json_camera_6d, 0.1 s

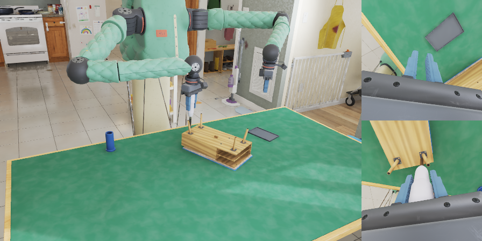R 50 -67 1472, -3 90 43, -62 32 -72, 35. L 475 -173 1692, -2 91 42, -21 40 -89, 17. Base. Camera 766, 2 -91 -42
{"right": {"position": [0.050, -0.067, 1.472], "rotation": [0.784, 0.288, -0.550, -0.620, 0.315, -0.719], "gripper": 0.035}, "left": {"position": [0.475, -0.173, 1.692], "rotation": [0.977, 0.108, -0.182, -0.210, 0.402, -0.891], "gripper": 0.017}, "base": [0.000, 0.000, 0.000]}

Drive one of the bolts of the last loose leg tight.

{"right": {"position": [0.050, -0.064, 1.474], "rotation": [0.784, 0.287, -0.550, -0.619, 0.315, -0.719], "gripper": 0.000}, "left": {"position": [0.474, -0.174, 1.692], "rotation": [0.977, 0.108, -0.182, -0.210, 0.402, -0.891], "gripper": 0.017}, "base": [0.000, 0.000, 0.000]}
